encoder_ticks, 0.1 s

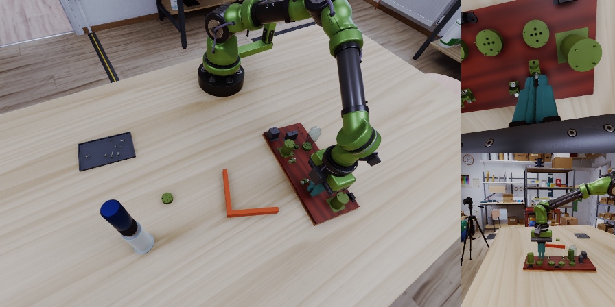R joints -26 59 -50 75 23 78 50, 524 -16 37, 0 0 -100, 98 -17 0, 5. Camera 622 -380 588, -45 34 -83, 52 85 7
1749,2719,1478,2902,2314,2941,2619,5

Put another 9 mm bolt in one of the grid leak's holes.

1750,2721,1479,2903,2317,2938,2619,6
